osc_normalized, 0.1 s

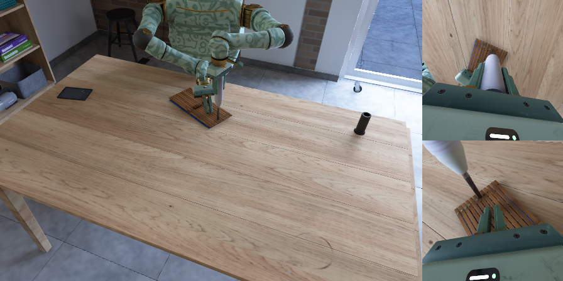R 513 96 31, 70 32 -64, 41 -91 0, 9. L 551 143 182, 0 0 -100, 88 -47 0, 36. Base. Camera 1688 298 948, -72 -12 -68, -17 99 1

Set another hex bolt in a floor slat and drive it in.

[0.000, 0.000, 0.000, 0.000, 0.000, 0.000, 0.83, 0.000, 0.000, 0.000, 0.000, 0.000, 0.000, 0.53, 0.000, 0.000, 0.000]
